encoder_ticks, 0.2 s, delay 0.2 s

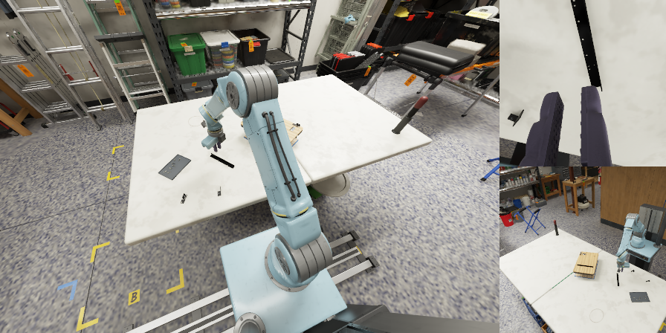R joints -5 42 9 92 -23 54 146, 610 106 118, 1 0 -100, 60 -80 0, 16. Torso joints 474. Base. Camera 11 159 696, 59 -21 -78, -34 -94 0
1995,2524,2156,3094,1786,2667,3712,16,474,0,0,2048

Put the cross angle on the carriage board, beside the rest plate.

1980,2586,2138,3113,1810,2569,3747,16,474,0,0,2048
